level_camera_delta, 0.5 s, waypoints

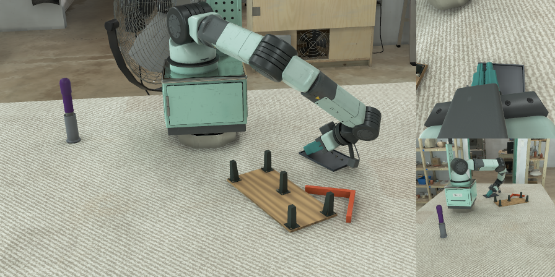R 272 819 1652, -60 58 55, 67 -1 74, 6. Camera 840, -2 42 91, 100 4 0

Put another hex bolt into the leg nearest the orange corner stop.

R500478494498502500498
